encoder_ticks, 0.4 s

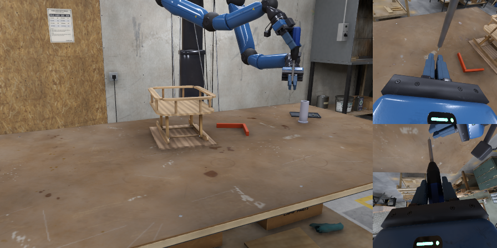R joints -36 61 48 -2 -70 3, 724 235 370, 52 33 -79, -53 85 0, 36. L joints 17 18 78 51 -55 120, 705 252 192, 77 -44 -46, -49 -87 0, 9. Torso joints 724. Base. Camera 1982 -561 406, -94 23 -26, 24 97 0
1643,2738,2589,2025,1252,2088,36,2238,2255,2941,2631,1417,3415,9,724,0,0,2048

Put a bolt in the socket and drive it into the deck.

1694,2732,2637,1991,1198,2140,0,2265,2247,3064,2511,1270,3452,10,724,0,0,2048
